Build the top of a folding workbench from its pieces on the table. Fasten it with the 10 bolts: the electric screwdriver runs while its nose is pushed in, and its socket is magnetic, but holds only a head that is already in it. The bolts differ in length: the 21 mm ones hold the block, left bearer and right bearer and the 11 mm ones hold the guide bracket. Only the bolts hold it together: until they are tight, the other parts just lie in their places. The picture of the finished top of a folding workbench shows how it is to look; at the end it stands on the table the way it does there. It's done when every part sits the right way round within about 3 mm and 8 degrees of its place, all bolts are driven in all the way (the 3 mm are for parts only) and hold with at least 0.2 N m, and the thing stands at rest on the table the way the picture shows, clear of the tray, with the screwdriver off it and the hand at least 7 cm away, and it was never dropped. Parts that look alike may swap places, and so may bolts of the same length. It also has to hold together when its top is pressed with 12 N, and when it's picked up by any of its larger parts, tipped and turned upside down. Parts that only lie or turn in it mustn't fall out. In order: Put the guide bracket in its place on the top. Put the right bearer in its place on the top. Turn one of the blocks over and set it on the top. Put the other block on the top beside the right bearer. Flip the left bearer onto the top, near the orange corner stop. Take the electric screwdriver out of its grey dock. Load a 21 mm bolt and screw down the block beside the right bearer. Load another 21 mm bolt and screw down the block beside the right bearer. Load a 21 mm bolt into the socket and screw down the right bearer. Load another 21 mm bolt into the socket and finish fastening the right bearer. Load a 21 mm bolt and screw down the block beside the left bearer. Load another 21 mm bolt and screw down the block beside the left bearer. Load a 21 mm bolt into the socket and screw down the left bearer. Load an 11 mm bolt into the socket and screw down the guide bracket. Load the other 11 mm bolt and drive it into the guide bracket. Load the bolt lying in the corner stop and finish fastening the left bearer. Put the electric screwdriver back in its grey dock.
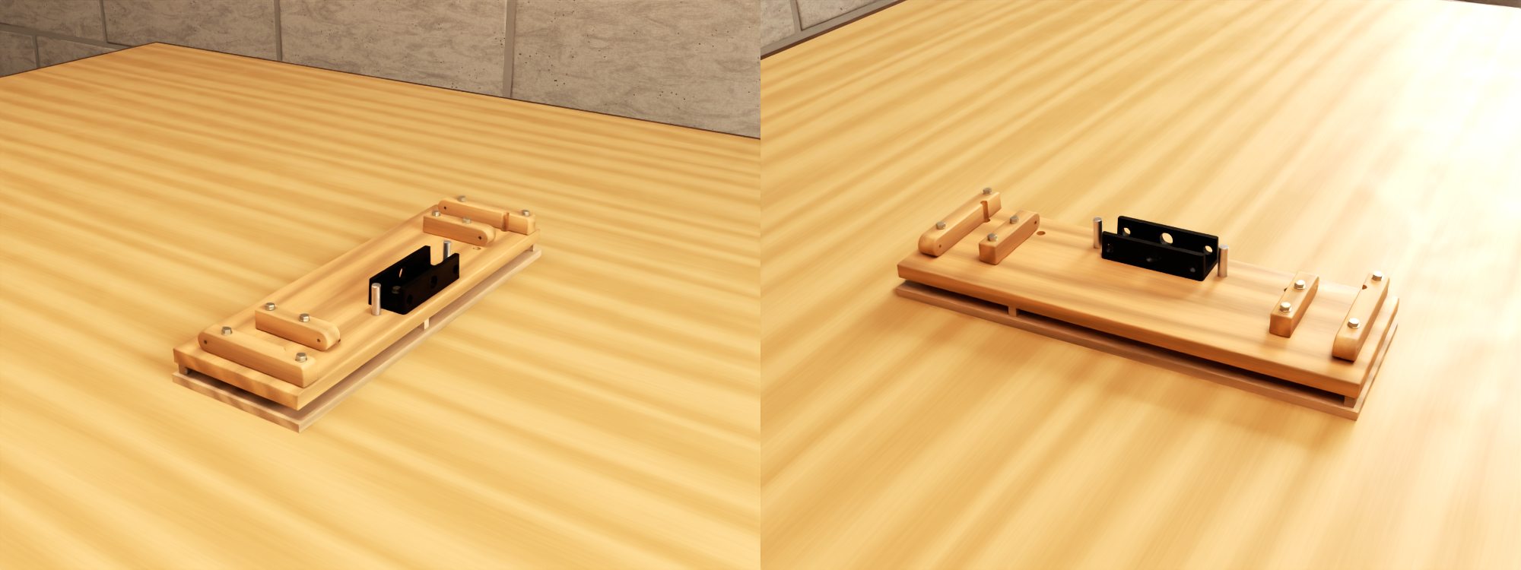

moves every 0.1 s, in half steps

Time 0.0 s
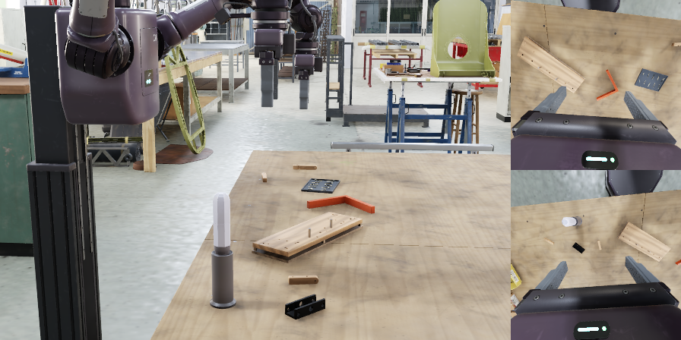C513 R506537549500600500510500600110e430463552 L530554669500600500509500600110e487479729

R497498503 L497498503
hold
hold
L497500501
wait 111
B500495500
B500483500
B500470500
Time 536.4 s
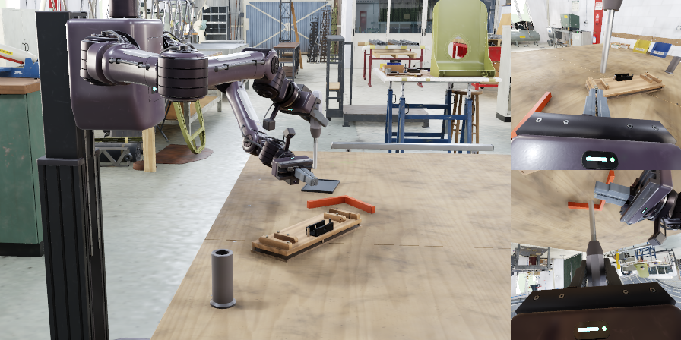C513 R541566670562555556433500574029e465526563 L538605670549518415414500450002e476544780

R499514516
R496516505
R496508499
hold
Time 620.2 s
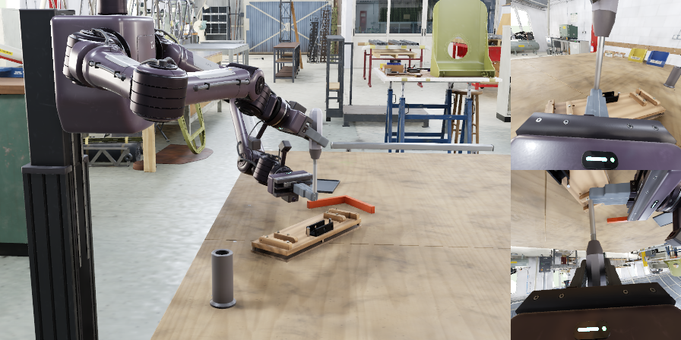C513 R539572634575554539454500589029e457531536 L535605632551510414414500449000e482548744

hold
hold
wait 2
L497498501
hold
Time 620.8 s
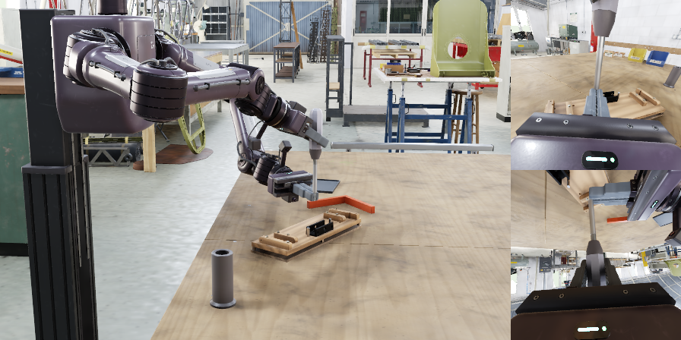C513 R539572634575554539453500588029e457531536 L535605632550510414414500449000e482548744

hold
hold
hold
hold
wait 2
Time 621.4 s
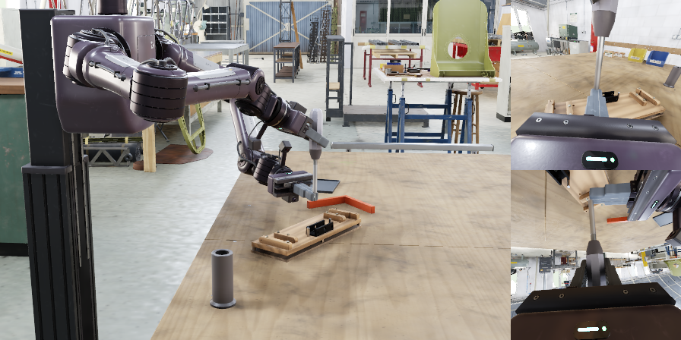C513 R539572634575554539453500588029e456531536 L535605632550510414414500449000e482548744

hold
hold
hold
hold
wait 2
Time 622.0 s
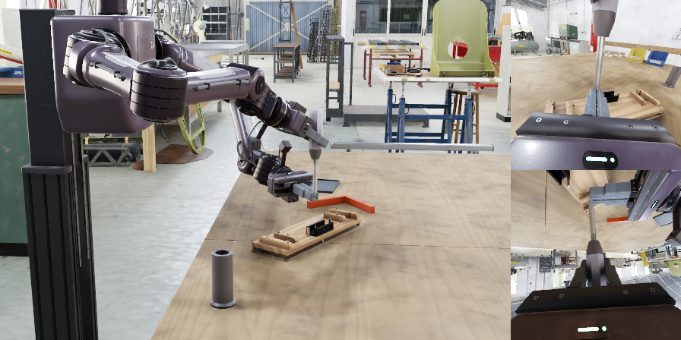C513 R539572634575554539453500588029e457531536 L535605632550510414414500449001e482548744

hold
hold
hold
hold
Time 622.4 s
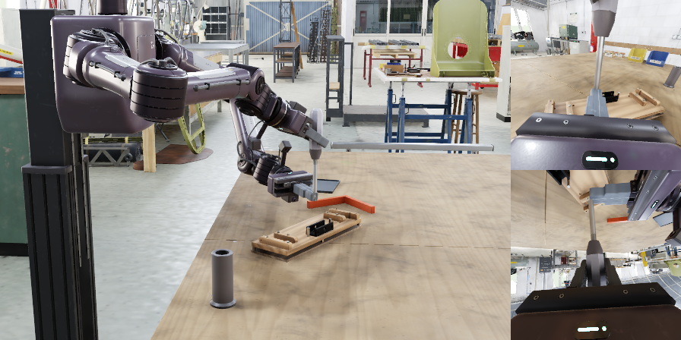C513 R539572634575554539453500588029e457531536 L535605632550510414414500449000e482548744

hold
hold
hold
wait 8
R496494501
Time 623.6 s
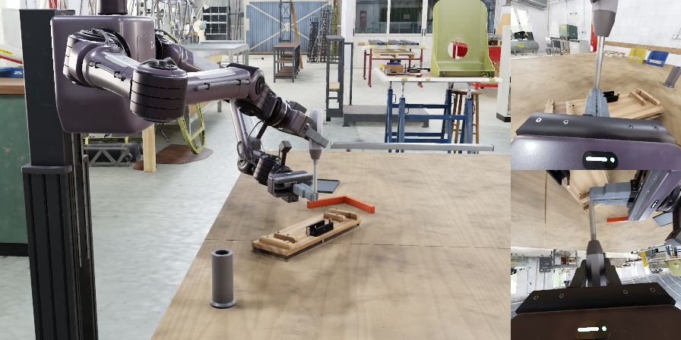C513 R539572634575554539453500589029e456531536 L535605632550510414414500449001e482548744

R497490501
R497486501499500502500
R497480501
R497476501
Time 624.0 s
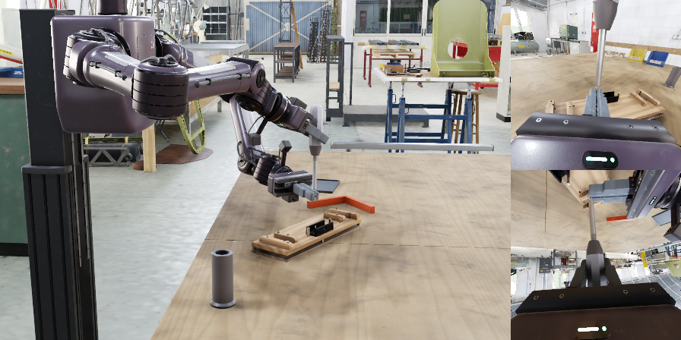C513 R539570634574555539453500588029e457530536 L535605632550510414414500449001e482548744

R500478500
R502482494
R504488489
R506490487
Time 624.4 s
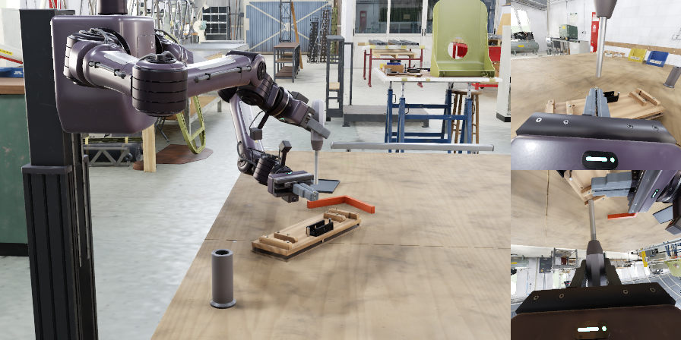C513 R540566633574555539453500588029e457528536 L535605632550510414414500449002e482548744

R507492485
hold
R499496497
hold
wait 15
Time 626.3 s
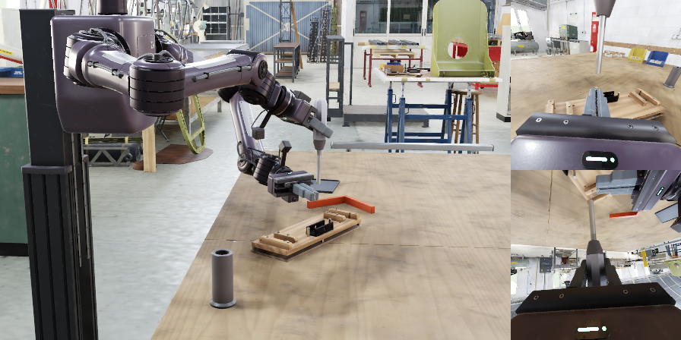C513 R541566631574555539453500589029e456528535 L535605632550510414414500449002e482548744

R494502506
R489508515
R486510519
R490510514
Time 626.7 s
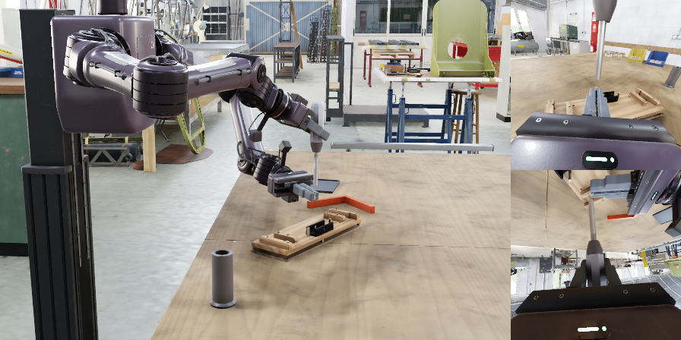C513 R539568633574555539453500589029e457529536 L535605632550510414414500449002e482548744

R494506506
R496502501
hold
hold
R497496501
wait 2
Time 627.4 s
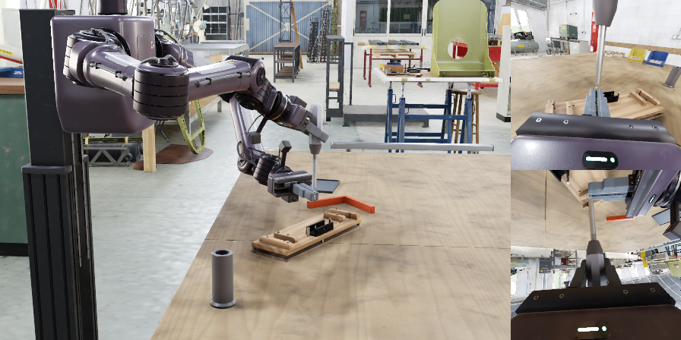C513 R539569634574555539453500588029e457530536 L535605632550510414414500449002e482548744

hold
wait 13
R498500499
R496506499
R496510499
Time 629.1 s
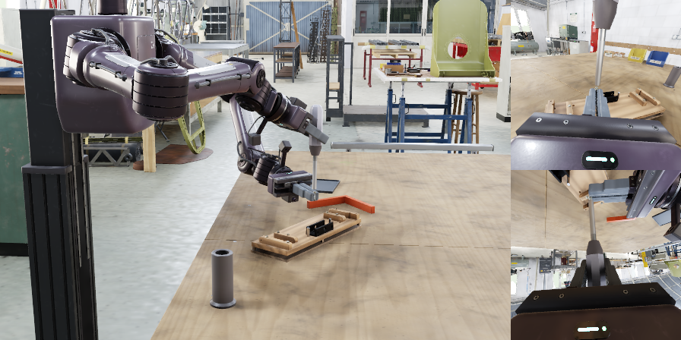C513 R539570634574555539453500589029e457530536 L535605632550510414414500449002e482548744

R497508501
R497504501
R497500501
R497500501
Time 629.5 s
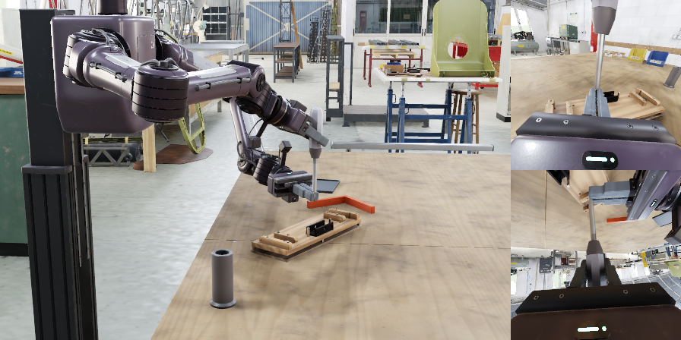C513 R539571634574555539453500589029e457531536 L535605632550510414414500449002e482548744

R498500499
R496502499
hold
R496502499
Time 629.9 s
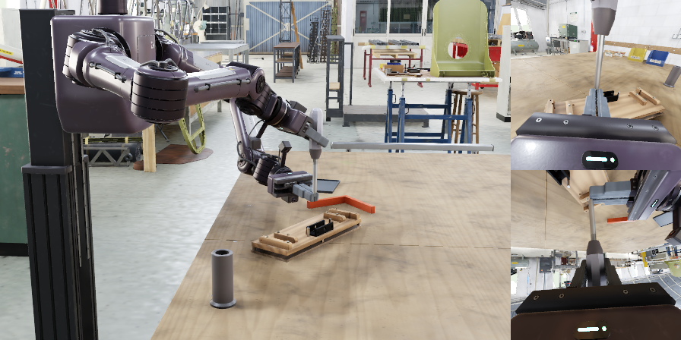C513 R539572634574554539454500589029e457531536 L535605632550510414414500449002e482548744

hold
R498500499500500500500
hold
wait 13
R498502499500510500500 L498494499498488499500
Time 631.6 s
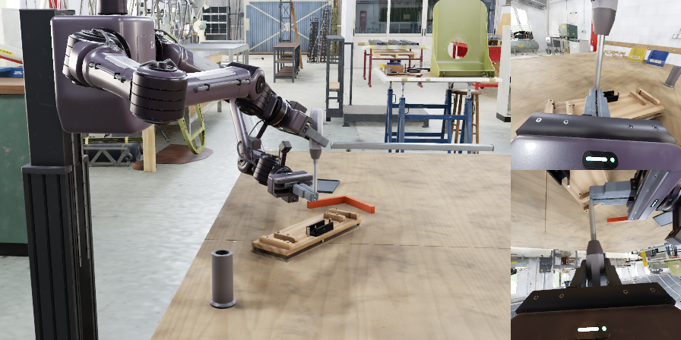C513 R539572634575554539454500589029e456531536 L535605632550510414414500449002e482548744

R497502497500526500500e528500523 L500496500498474499500
R497502497500534500500 L499500502500466500500
R498500499502536501500 L501496503499464497500e495532475
R498500499502522501500 L501496503499478497500
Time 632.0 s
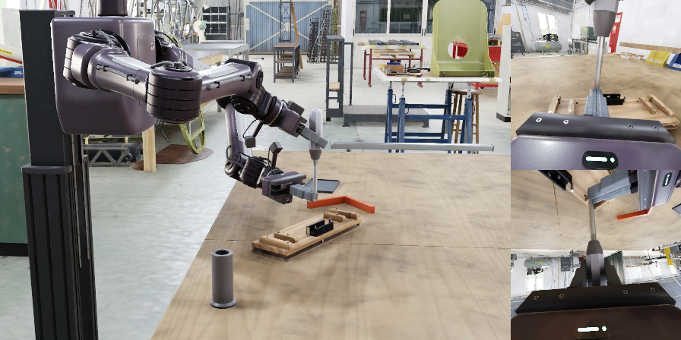C513 R539572633582554521475500597029e464532542 L535605632569510428428500430000e481554742

R497500501499502502500 L497498501500500500500
R497502503501484503500 L496498499500518500500
R494500505499472502500 L497496497498530499500
R494500506500466500500 L497496497498534499500
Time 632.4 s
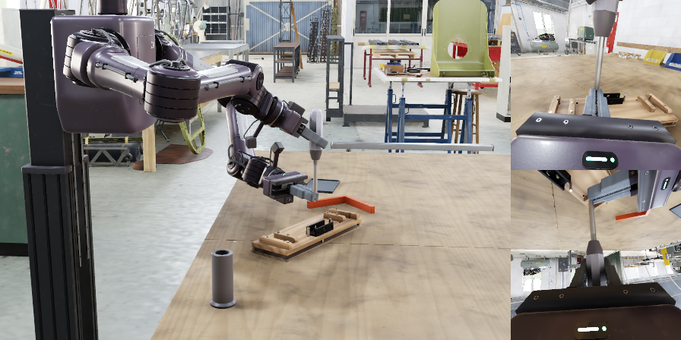C513 R539572633580554526470500595029e461531539 L535605632564510424424500435002e481551743

R494500506500462500500 L496496499500536500500
R494498506502462501500 L496498499500536500500
R494498505502464501500 L498496499500536500500
R492500504499466502500 L496496501500534500500
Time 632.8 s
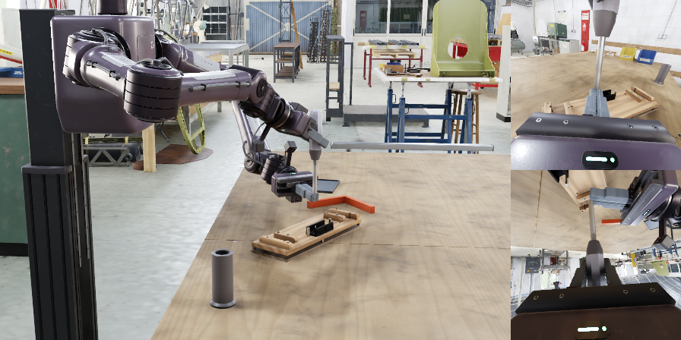C513 R538572635568554550441500581029e454530534 L535605632538510408408500462001e483546744

R494498505499472502500 L496496501500530500500
hold
R498498499500502500500 L497496501501496498500
R501498498500518500500 L498496499499480497500
